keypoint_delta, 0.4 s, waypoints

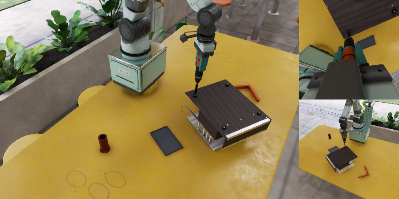R 220 593 854, 0 100 0, 20 0 -98, 33. Camera 911, 0 68 73, 100 0 0

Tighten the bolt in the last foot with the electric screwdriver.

R515472506507500467493500532
